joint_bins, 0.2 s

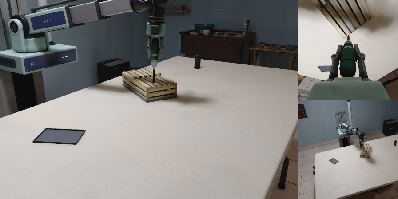R joints -9 100 136 136 0 -103 74, 750 120 212, -5 0 -100, 90 42 -5, 30. Torso joints 580. Base. Camera 1405 -873 449, -53 77 -35, 82 57 -1

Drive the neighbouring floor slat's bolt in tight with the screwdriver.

129 127 127 127 129 131 128 1 128 128 128 128
